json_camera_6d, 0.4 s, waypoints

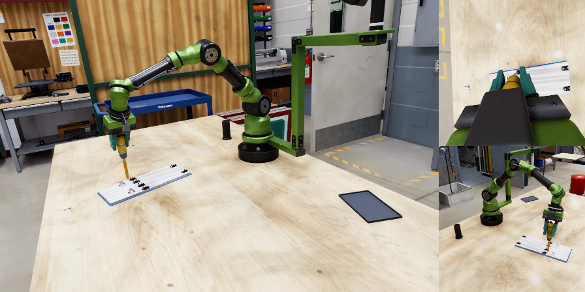R -355 -7 1070, -20 76 62, 77 -27 58, 34. Camera 473, -8 -94 -33
{"arm": {"position": [-0.355, -0.007, 1.070], "rotation": [-0.606, -0.594, 0.530, 0.770, -0.268, 0.580], "gripper": 0.034}}

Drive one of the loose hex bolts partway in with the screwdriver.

{"arm": {"position": [-0.353, -0.009, 1.073], "rotation": [-0.600, -0.595, 0.535, 0.775, -0.267, 0.572], "gripper": 0.000}}
